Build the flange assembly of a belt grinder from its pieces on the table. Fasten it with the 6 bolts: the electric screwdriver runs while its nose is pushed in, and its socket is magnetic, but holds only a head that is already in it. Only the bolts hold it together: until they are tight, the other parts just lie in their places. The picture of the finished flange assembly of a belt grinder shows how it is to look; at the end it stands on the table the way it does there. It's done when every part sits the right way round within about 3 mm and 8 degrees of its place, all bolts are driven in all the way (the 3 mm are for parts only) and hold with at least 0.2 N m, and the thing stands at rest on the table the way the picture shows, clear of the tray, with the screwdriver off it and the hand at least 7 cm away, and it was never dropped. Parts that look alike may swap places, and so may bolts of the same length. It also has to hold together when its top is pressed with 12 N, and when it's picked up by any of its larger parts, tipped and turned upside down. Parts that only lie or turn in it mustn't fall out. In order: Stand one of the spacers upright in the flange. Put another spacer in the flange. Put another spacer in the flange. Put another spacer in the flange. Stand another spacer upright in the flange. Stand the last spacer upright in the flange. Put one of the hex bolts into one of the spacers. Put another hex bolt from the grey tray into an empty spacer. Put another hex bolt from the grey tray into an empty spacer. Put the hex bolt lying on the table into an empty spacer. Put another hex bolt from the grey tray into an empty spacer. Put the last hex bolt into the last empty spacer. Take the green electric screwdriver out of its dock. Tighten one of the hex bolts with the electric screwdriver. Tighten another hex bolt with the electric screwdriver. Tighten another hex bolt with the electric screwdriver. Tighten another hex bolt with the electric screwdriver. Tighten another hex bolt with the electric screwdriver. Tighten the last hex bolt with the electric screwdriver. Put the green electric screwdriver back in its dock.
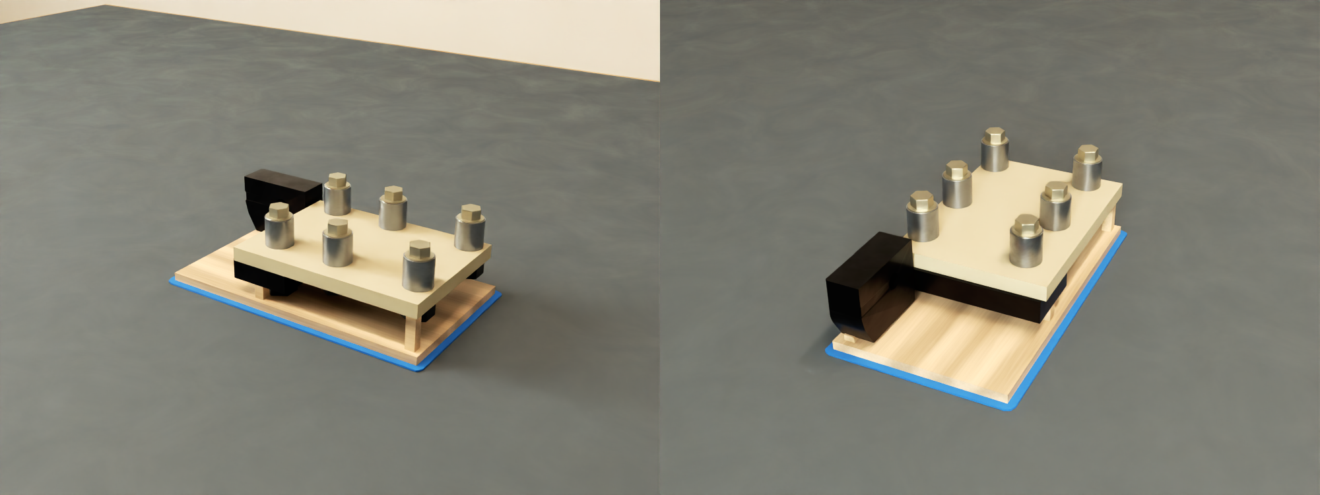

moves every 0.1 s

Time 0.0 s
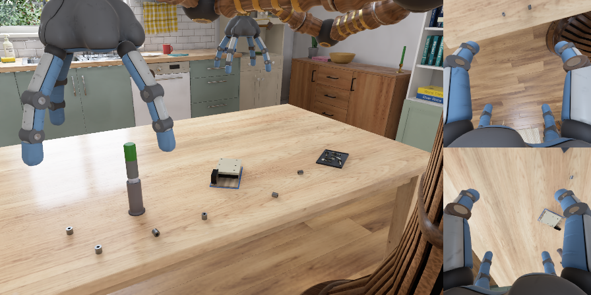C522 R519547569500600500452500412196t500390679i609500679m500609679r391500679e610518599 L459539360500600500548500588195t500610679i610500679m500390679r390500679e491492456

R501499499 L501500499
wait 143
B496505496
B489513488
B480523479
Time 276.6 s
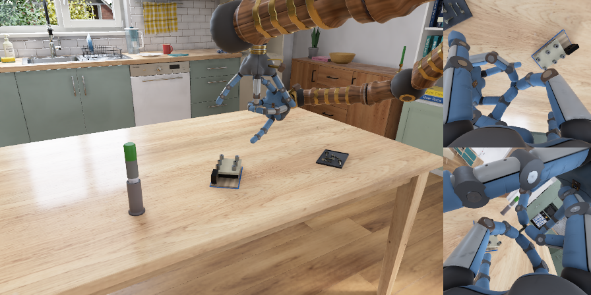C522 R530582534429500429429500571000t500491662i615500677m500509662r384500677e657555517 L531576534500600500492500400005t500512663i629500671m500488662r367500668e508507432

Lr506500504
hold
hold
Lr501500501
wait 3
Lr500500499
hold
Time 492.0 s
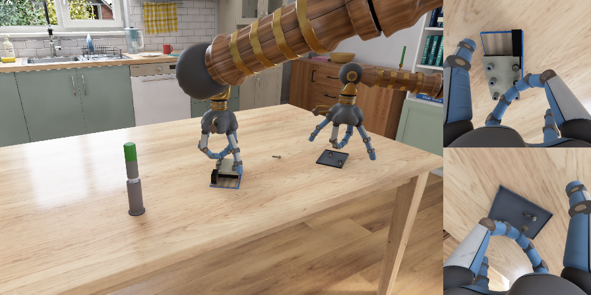C522 R614620539501600500573499568000t500493661i627500671m500507661r373500672e712552503 L498618509500600500418500442000t500509662i616500677m500491662r373500672e492527406

L501503498m500506496
L500501498t500498499m500503498r499500499
Lt500501500m500499500r499500500
hold
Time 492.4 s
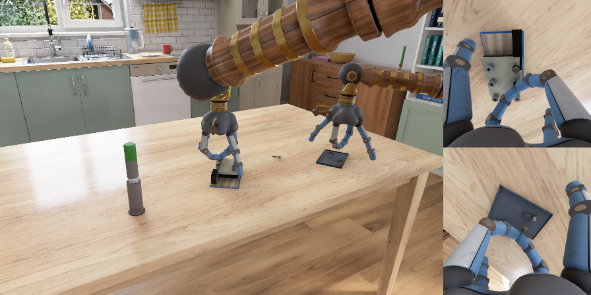C522 R614620539501600500573499568000t500493661i627500671m500507661r373500672e712552503 L498619509500600500418500442000t500510662i616500677m500490662r374500673e493527406

Lt500502500m500498500r498500499
Lt500503500m500497500
Lt500505500m500495500r501500501
Lt500509500i515500492m500491500r492500494
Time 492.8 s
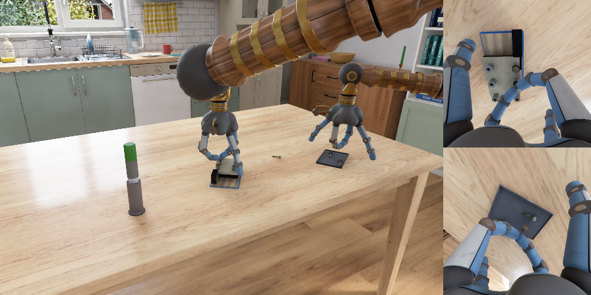C522 R614620539501600500573499568000t500493661i627500671m500507661r373500672e712552503 L498619509500600500418500442008t500514662i616500677m500487662r373500672e493527406

Li520500488r491500493
Li521500487m500494501r485500488
Li516500489r486500489
Li512500491
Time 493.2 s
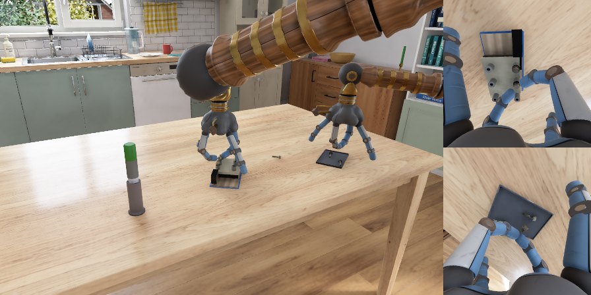C522 R614620539501600500573499568000t500493661i627500671m500507661r373500672e712552503 L498619509500600500418500442021t500520662i640500663m500480663r363500665e493527406

Li508500494r493500495
Lr495500496
Li502500498r495500496
Li501500499r496500496
